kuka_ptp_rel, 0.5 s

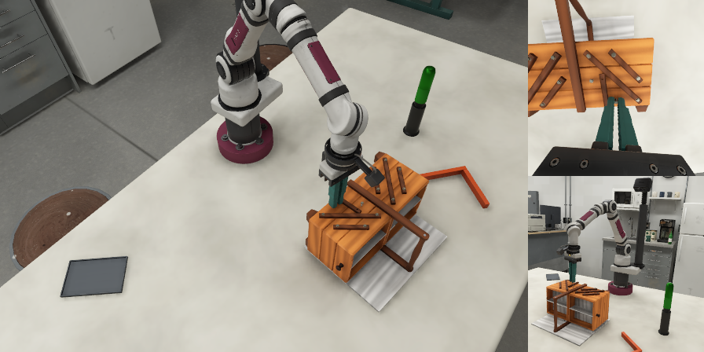R joints 17 27 96 -18 67 160, 396 -124 173, 0 -1 -100, -27 -96 1, 6. Camera 645 -603 921, -44 45 -78, 77 64 -6

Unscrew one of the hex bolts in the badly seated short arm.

PTP_REL {A1 0.05, A2 -0.09, A3 0.13, A4 0.11, A5 -0.24, A6 -32.20}
GRIP(5.0)
